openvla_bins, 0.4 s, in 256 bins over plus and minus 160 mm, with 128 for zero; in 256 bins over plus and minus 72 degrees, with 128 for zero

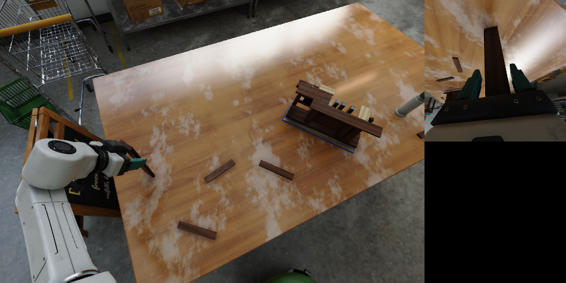R -239 45 590, 28 3 96, -84 -49 26, 63. Base. Head -24 62. Camera 718, 0 -47 -88

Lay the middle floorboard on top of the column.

133 120 127 87 104 141 170 128 128 128 128 128
